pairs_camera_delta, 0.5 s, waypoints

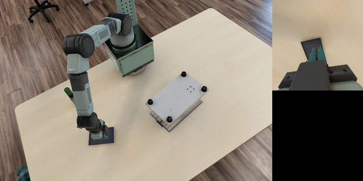R -170 247 1081, 22 51 83, 1 85 -52, 10. Camera 1084, -13 -54 -83

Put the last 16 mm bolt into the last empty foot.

position x=+1 y=+31 z=+56 rotation rx=-1.7 ry=-2.9 rz=+5.3
